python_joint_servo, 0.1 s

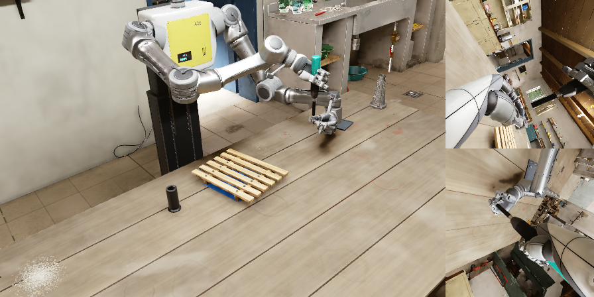R joints 73 20 -65 93 28 -55 -50, 754 153 345, 96 5 -26, -18 85 -49, 0, tips 25 83 120, 25 78 91, 6 49 78, -12 46 76. L joints 28 12 16 68 105 -74 16, 692 163 175, -19 -94 28, -98 20 3, 0, tips 19 -44 122, 20 -57 123, 7 -49 67, -11 -46 61. Torso joints 747. Base. Camera 1603 -912 876, -71 50 -50, 61 79 -7
right.servo_j([1.268, 0.349, -1.139, 1.624, 0.490, -0.966, -0.871])
right.gripper.move(0.000)
right.move_thumb(0.025, 0.083, 0.120)
right.move_index(0.025, 0.078, 0.091)
right.move_middle(0.006, 0.049, 0.078)
right.move_ring(-0.012, 0.046, 0.076)
left.servo_j([0.482, 0.213, 0.288, 1.193, 1.836, -1.293, 0.278])
left.gripper.move(0.000)
left.move_thumb(0.019, -0.044, 0.122)
left.move_index(0.020, -0.057, 0.123)
left.move_middle(0.007, -0.049, 0.067)
left.move_ring(-0.011, -0.046, 0.061)
torso.move(0.747)
base.move(0.000, 0.000, 0.000)

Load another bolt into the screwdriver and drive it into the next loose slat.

right.servo_j([1.270, 0.347, -1.137, 1.623, 0.497, -0.976, -0.866])
right.move_thumb(0.028, 0.096, 0.109)
right.move_index(0.025, 0.075, 0.088)
right.move_middle(0.006, 0.049, 0.074)
right.move_ring(-0.012, 0.047, 0.073)
left.move_thumb(0.018, -0.054, 0.117)
left.move_index(0.021, -0.050, 0.119)
